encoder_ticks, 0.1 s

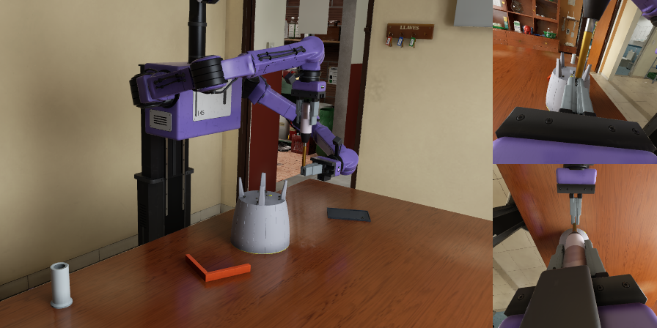R joints 105 10 95 77 59 125 114, 495 31 360, 1 0 -100, 100 2 1, 35. L joints 51 41 109 79 137 76 -126, 500 40 196, -18 -98 0, -98 18 0, 3. Torso joints 772. Base. Camera 1288 -1297 619, -59 77 -26, 79 62 4
3240,2158,3127,2927,2715,3466,3350,35,2627,2510,3290,2943,3611,2917,614,3,772,0,0,2048

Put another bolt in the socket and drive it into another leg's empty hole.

3247,2151,3127,2913,2719,3472,3342,25,2625,2510,3290,2943,3612,2918,613,5,772,0,0,2048
